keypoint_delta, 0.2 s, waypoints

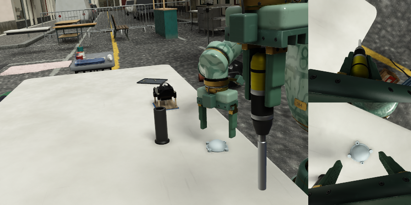R 157 369 852, 0 100 0, 66 0 -75, 93. L 143 137 427, 0 100 0, 40 0 -92, 31. Base. Camera 428, -2 31 95, 100 8 0

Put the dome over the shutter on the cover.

R499504499502501502500501501 L500499501496500509505501491 B500500500
